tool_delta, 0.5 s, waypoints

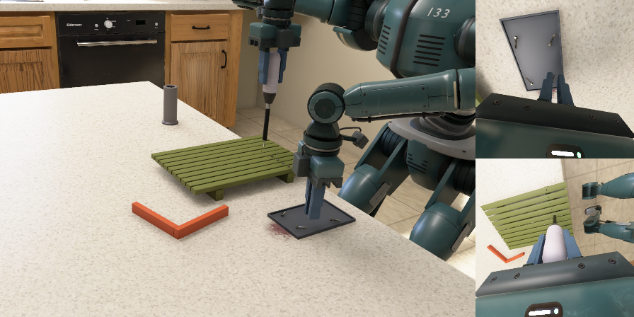R 95 276 1125, 0 100 -1, 84 1 55, 33. L 171 448 826, 0 100 0, 22 0 -97, 10. Base. Camera 490, 3 39 92, 100 -7 0

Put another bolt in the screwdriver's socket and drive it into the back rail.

R498493506500500500467 L500500500
